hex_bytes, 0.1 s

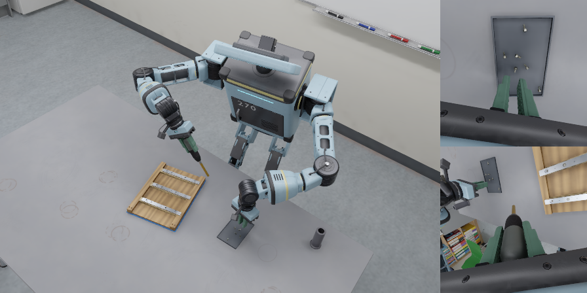R -36 1194 1194, 51 82 -26, -72 57 38, 31. L 190 1404 983, 0 100 0, -67 0 74, 14. Base. Camera 2212, 5 70 71, 100 -7 0

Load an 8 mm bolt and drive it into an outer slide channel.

800800800800800800FFF8017FF821800800800E02800800800
